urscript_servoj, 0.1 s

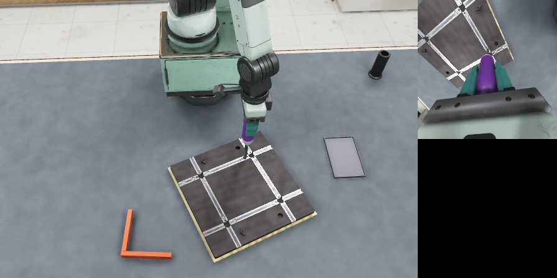R joints -19 27 6 131 -8 22 -61, 323 116 181, 0 0 -100, -100 -4 0, 34. Camera 1001 -31 1071, -58 3 -81, 5 100 0
servoj([-0.3304, 0.4682, 0.1095, 2.2889, -0.1329, 0.3895, -1.0589])
rq_move(163)

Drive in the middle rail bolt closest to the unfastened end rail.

servoj([-0.3336, 0.4720, 0.1073, 2.2929, -0.1342, 0.3810, -1.0554])
rq_move(189)
